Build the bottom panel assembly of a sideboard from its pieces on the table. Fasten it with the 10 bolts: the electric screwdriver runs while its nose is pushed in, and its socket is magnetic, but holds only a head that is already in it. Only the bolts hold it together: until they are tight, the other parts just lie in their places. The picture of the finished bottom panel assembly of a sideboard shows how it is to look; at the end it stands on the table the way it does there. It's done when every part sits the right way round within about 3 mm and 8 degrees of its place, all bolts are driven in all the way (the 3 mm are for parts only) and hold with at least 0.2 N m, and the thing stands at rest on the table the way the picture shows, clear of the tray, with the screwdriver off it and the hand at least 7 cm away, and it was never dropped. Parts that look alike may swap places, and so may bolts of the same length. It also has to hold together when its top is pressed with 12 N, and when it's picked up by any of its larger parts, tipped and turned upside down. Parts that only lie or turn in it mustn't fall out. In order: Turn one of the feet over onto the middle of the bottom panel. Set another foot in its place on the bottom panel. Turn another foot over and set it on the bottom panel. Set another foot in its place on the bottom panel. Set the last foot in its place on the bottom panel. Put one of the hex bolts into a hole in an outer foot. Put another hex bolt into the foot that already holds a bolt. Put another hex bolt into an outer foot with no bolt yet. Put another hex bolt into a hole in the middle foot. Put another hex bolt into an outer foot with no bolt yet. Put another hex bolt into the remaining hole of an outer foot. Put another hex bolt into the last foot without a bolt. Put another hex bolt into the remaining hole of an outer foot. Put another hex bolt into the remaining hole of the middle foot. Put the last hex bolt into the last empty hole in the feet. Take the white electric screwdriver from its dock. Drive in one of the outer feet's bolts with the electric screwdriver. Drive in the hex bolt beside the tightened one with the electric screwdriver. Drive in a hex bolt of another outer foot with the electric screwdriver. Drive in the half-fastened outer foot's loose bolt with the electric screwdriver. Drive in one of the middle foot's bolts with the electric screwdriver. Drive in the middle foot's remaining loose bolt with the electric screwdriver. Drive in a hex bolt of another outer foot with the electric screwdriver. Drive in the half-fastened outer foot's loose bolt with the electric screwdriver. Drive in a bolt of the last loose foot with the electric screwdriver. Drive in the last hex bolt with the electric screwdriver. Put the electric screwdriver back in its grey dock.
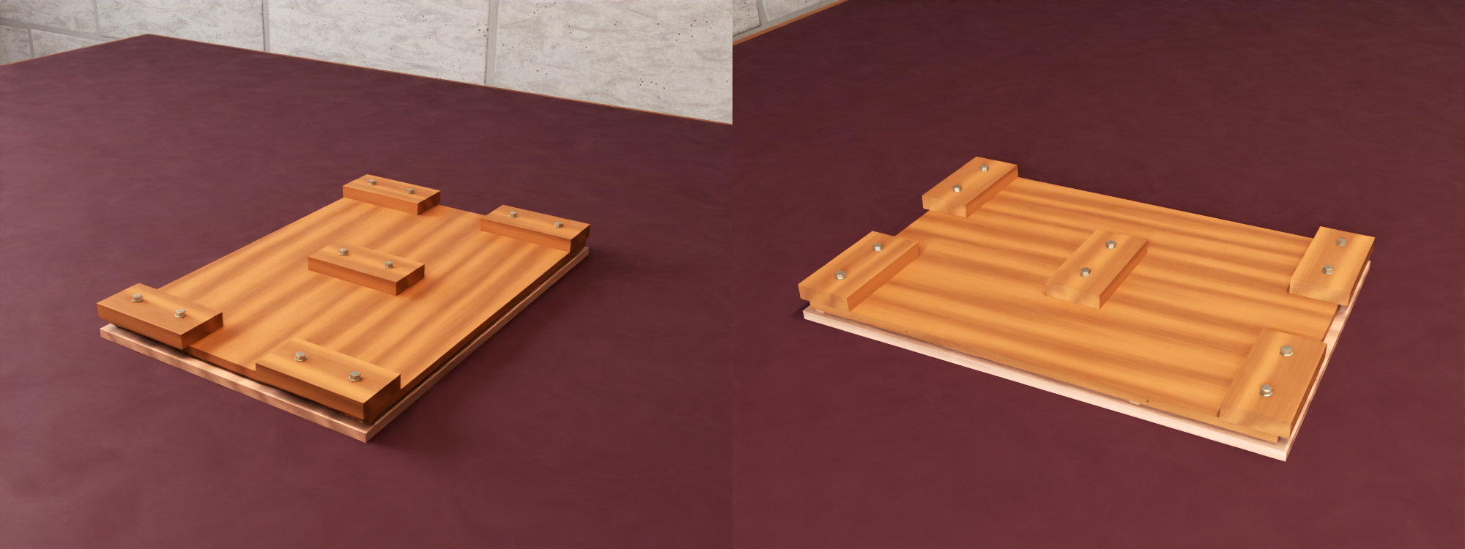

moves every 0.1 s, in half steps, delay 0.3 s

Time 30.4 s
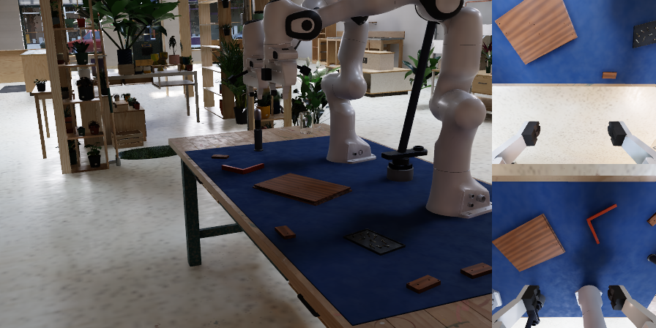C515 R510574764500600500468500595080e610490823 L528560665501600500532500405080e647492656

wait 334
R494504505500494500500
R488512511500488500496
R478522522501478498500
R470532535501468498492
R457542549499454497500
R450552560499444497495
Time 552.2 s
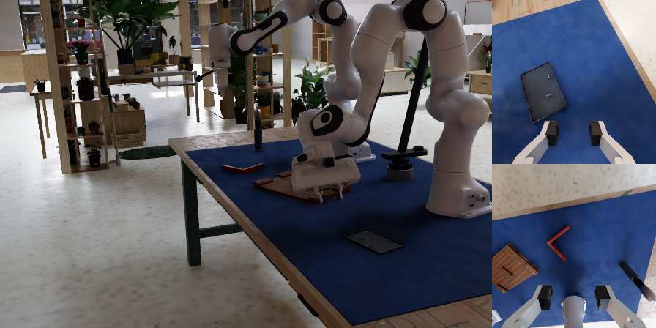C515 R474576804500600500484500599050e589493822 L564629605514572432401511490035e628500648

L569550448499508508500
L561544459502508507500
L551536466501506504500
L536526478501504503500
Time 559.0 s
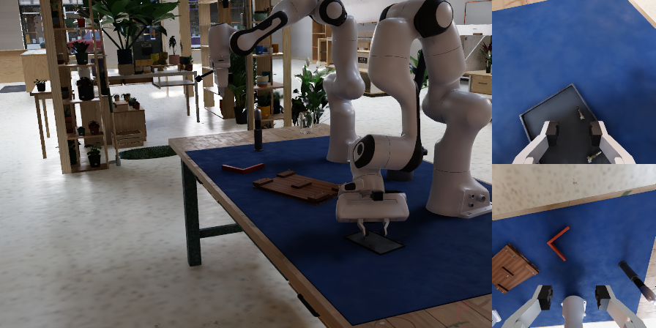C515 R474576804500600500484500599050e589493822 L589648585498572430400500502035e624504635

L501508498
L500504500
L500502500
L500502500
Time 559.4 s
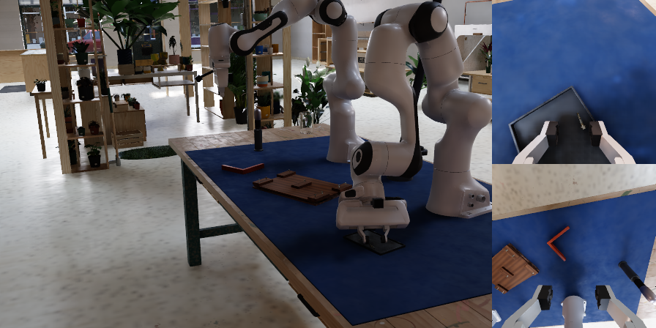C515 R474576804500600500484500599050e589493822 L588652583498572430400500502035e620507633

L500504500
hold
hold
L500502500501500498465
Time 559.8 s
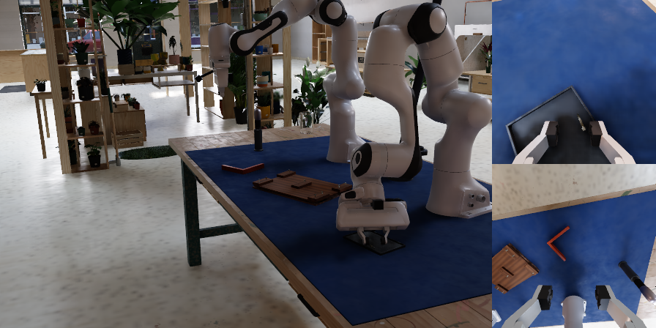C515 R474576804500600500484500599050e589493822 L588653583498572430400500502035e619508633

hold
hold
hold
L502502501
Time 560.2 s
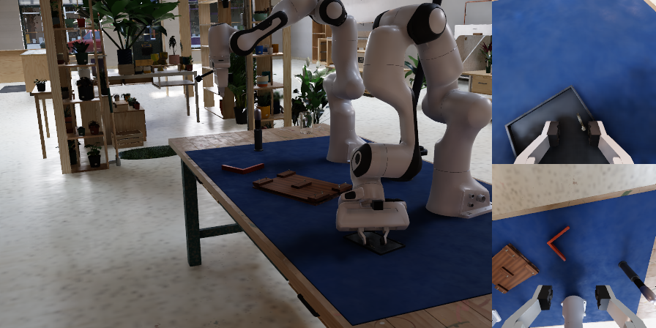C515 R474576804500600500484500599050e589493822 L588653583499572430400500502025e619508633

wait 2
L502500501
L502496501
L503486499
L500476500
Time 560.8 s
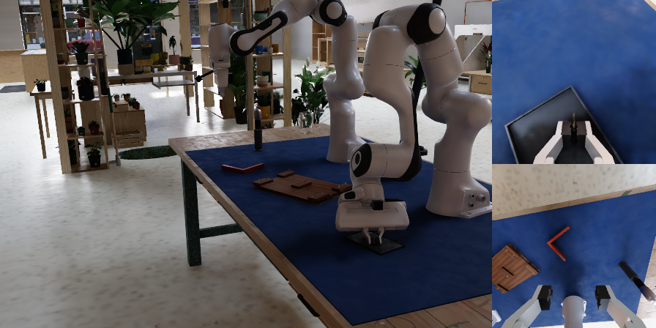C515 R474576804500600500484500599050e589493822 L588653583499572430400500502006e619508633

L498474499
L498478499
L500488500
hold
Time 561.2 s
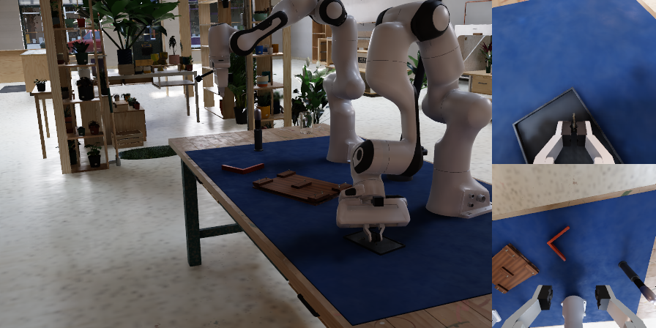C515 R474576804500600500484500599050e589493822 L589650583499572431400500502006e621506634

L500500500
hold
hold
hold
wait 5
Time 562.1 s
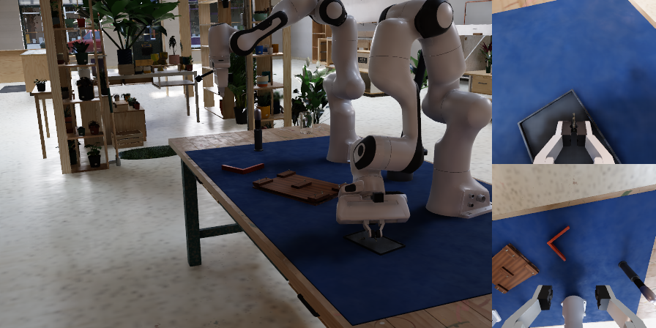C515 R474576804500600500484500599050e589493822 L588647583499572431400500502006e624504635

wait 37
L497498501
L492494506499502497500
L483488514497502495500
L471480526494502492500
L457472537492502487500
L442464549491502482500
L434460561492502479500
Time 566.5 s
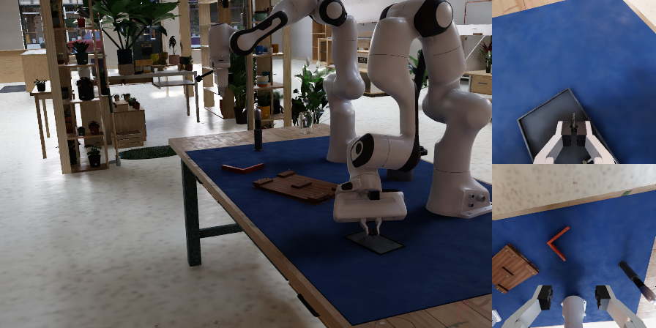C515 R474576804500600500484500599050e589493822 L586646585500571430400503502006e624504636

L433462571495502475500
L433468577497502476500
L436474582502500475500
L440482588503500476500
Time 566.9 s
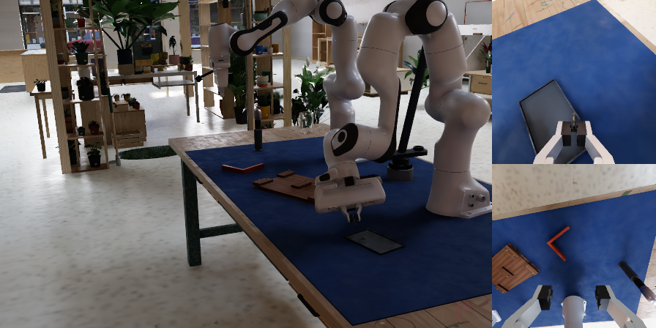C515 R474576804500600500484500599050e589493822 L574638596509567426402517504006e625502643

L443486593508502475500
L448492597510502474500
L452494598514502475500
L458496600518502476500
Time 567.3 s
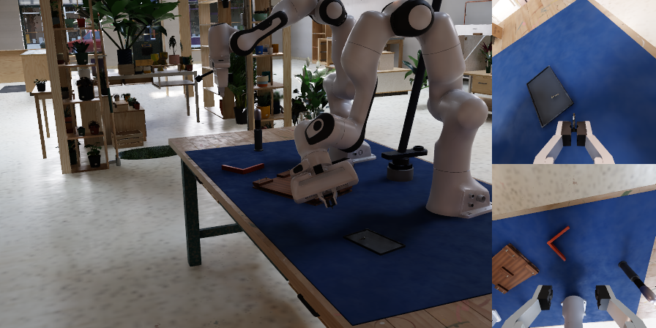C515 R474576804500600500484500599050e589493822 L561633613521565427406535505006e622503650

L462494601520502477500
L469494604524504476500
L475494605529506476500
L479494607533506477500
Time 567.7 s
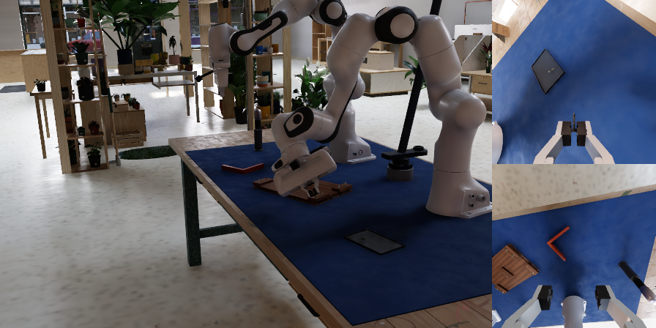C515 R474576804500600500484500599050e589493822 L551632634532569435415551512006e616507655

L482496610536508478500
L486496609541510477500
L491496608545512479500
L494496605550514480500
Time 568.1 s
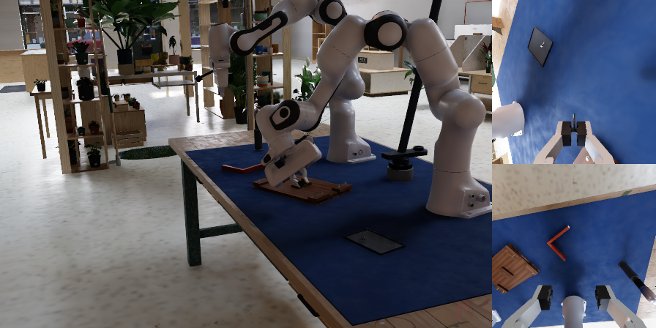C515 R474576804500600500484500599050e589493822 L546631657542575448426561528006e611511658

L498500604554516483500
L500504599557518485500e487514496
L501514595559520487500
L501520589558520489500
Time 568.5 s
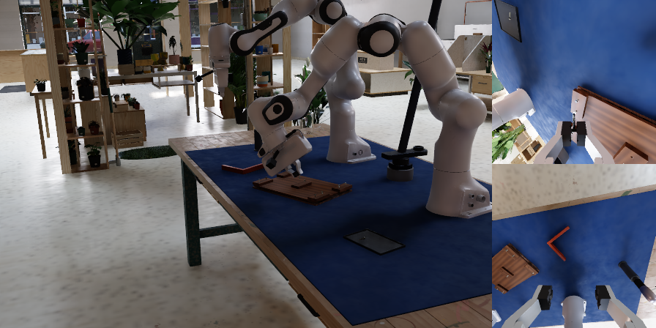C515 R474576804500600500484500599050e589493822 L544630681549582470440557556006e608515659

L506526582557520491500
L506528573556518495500
L505524558547516498500
L506520542536512499500
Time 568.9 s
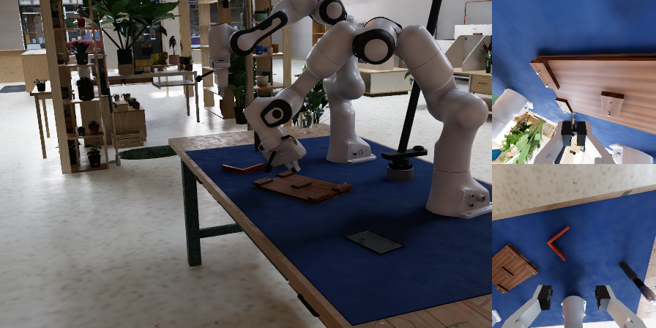C515 R474576804500600500484500599050e589493822 L545633701554584497455532583006e604518657

L504514527525508500500
L502512513516504501500
L499506504
hold
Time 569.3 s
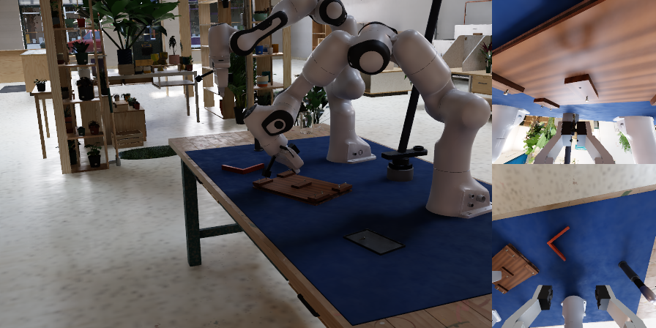C515 R474576804500600500484500599050e589493822 L546637713557581516466505594006e600524653

hold
hold
hold
L500500500
hold
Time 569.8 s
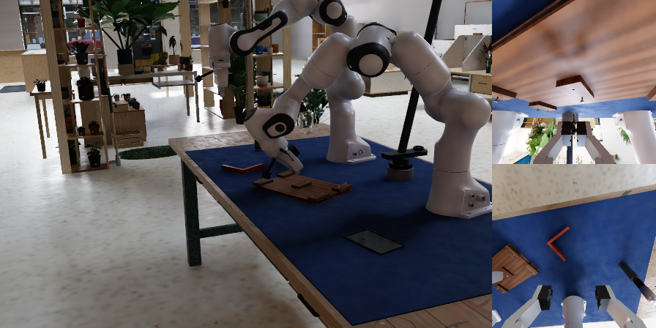C515 R474576804500600500484500599050e589493822 L546638714557580520467500594006e599525652

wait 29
L500502500
L500508500
L500516500
L500526500
L501530498
L501528498
L500522500
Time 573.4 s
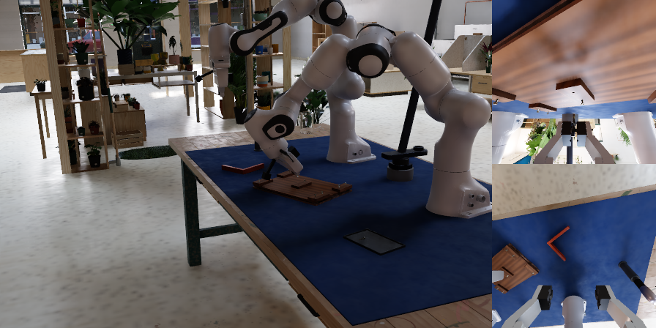C515 R474576804500600500484500599050e589493822 L546639714557580520467500594006e598526652

L501516503
L502510501
L500506500
L500504500
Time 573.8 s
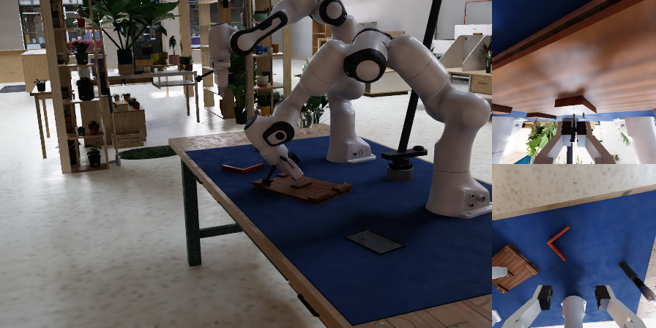C515 R474576804500600500484500599050e589493822 L546645714557580520467500594006e596529652

hold
hold
hold
hold
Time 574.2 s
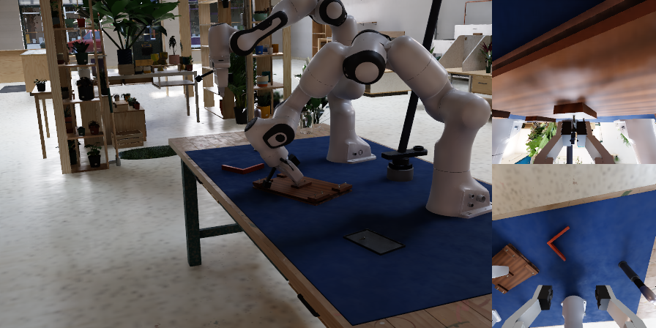C515 R474576804500600500484500599050e589493822 L546647714557580520467500594006e595530652

hold
hold
hold
hold
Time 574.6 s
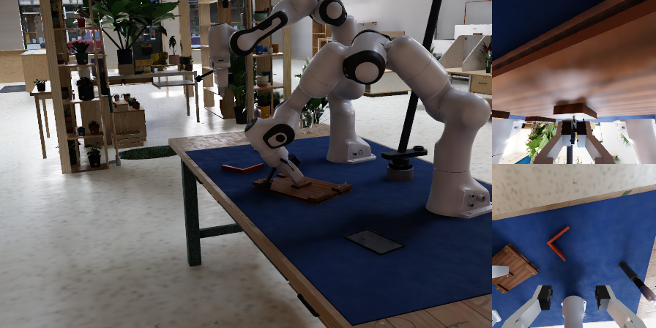C515 R474576804500600500484500599050e589493822 L546647714556580520467500594006e595530652

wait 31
L500500500500502500514
L500500500500502500506
hold
hold
hold
hold
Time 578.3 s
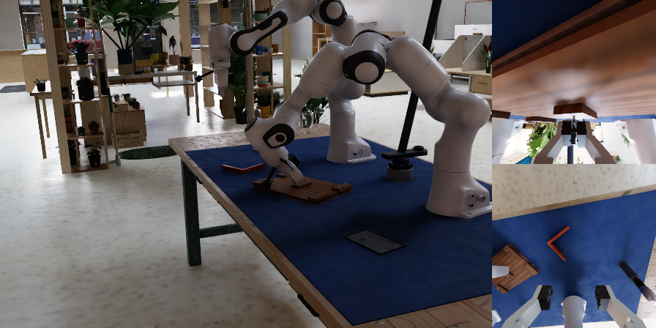C515 R474576804500600500484500599050e589493822 L546647714557580519468500595007e595530652

hold
hold
L500498500
L499492497501496498503
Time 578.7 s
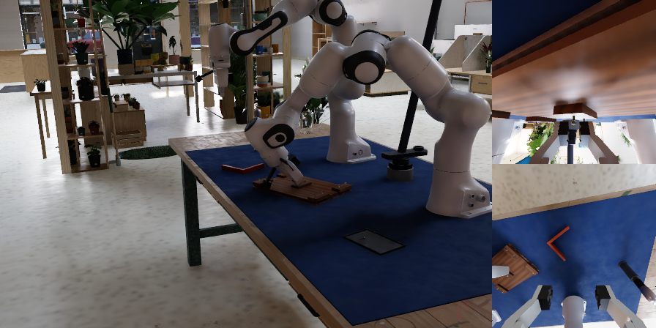C515 R474576804500600500484500599050e589493822 L546647714557580519468500595012e595530652

L499486496499492497496
L499480489497484495500
L500476485498476493500
L498472474497464491500
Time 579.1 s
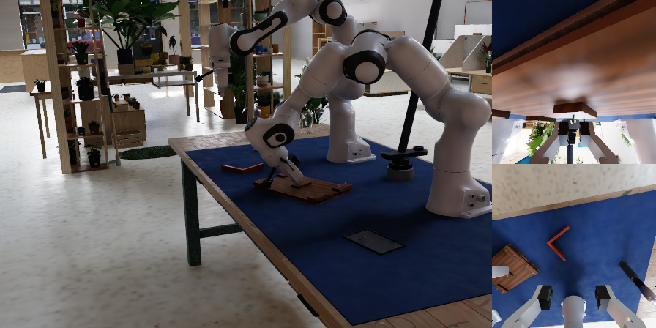C515 R474576804500600500484500599050e589493822 L546646714557580520467500594015e596530652

L498472468495454488500
L498472461495446484500
L498476460493442481504
L498478460494440479500
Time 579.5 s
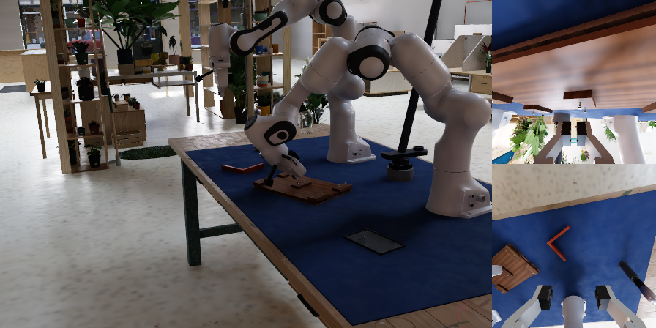C515 R474576804500600500484500599050e589493822 L546641711556578528451504587006e598526649

L497480457495440477506
L496482455495442477500
L498486453495444477500
L500490454497444476500
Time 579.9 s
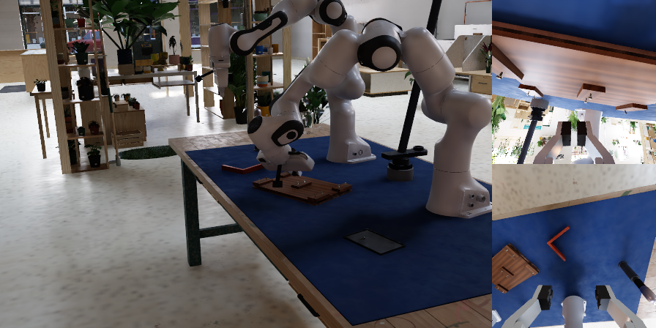C515 R474576804500600500484500599050e589493822 L546636703550573547421516560010e603520643

L501494452498442474505
L499496451498444474500
L499496451498444472503
L503500451500444473500e520486490
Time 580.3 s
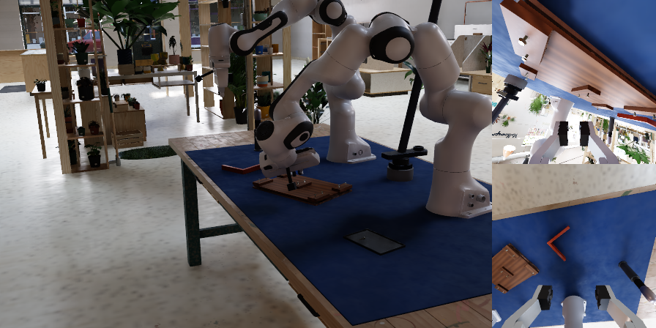C515 R474576804500600500484500599050e589493822 L545633693538567563408533521012e609515638

L504500449500446473500
L502500448501446471500
L502500448503446470505
L504502447505446470500
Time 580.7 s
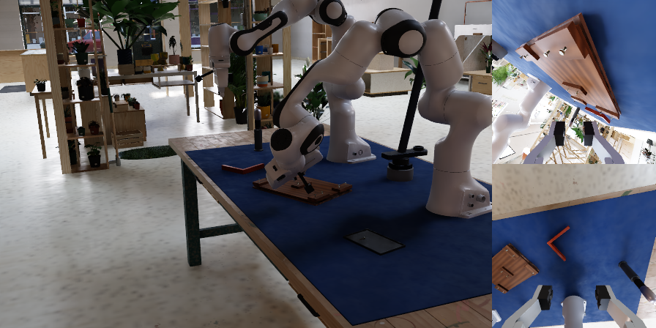C515 R474576804500600500484500599050e589493822 L545633682522562576416551482020e614512635

L505500445505446470500
L507500446505446470500
L509502446508448469503
L509502446510448470500
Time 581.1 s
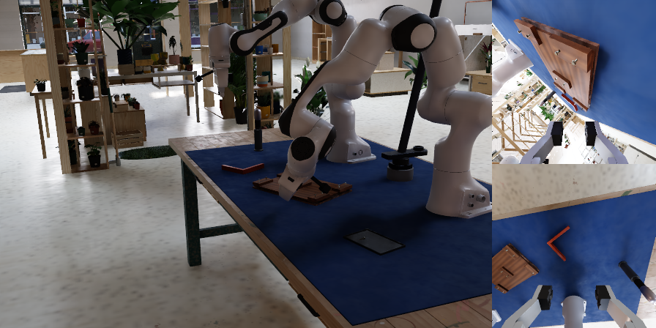C515 R474576804500600500484500599050e589493822 L546633671503557582442568454025e618509632

L509500444510448470500
L512500443510448470500
L514502442512446468500
L514502444514446469500
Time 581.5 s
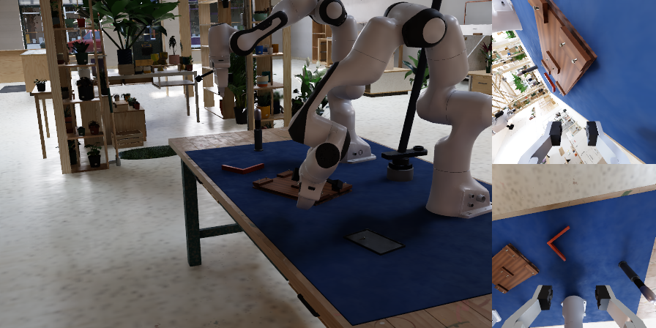C515 R474576804500600500484500599050e589493822 L548633660483554582481580443028e622507630

L516500442514448471500
L518502445515450471500
L520502443517448472500
L521502446519448473500
